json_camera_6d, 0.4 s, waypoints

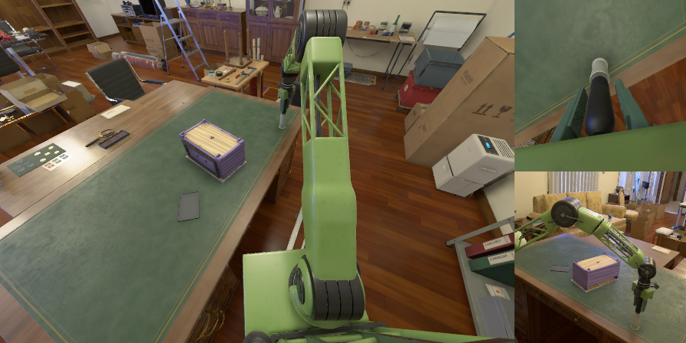R 177 -406 1120, 0 64 77, 71 -54 45, 46. Base. Head -5 50. Camera 737, 0 -64 -77
{"arm": {"position": [0.177, -0.406, 1.120], "rotation": [-0.708, -0.541, 0.454, 0.706, -0.544, 0.454], "gripper": 0.046}, "base": [0.000, 0.000, 0.000], "head": [-0.088, 0.874]}

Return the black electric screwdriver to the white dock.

{"arm": {"position": [0.177, -0.448, 1.069], "rotation": [-0.708, -0.541, 0.453, 0.706, -0.544, 0.454], "gripper": 0.046}, "base": [0.000, 0.000, 0.000], "head": [-0.089, 0.874]}
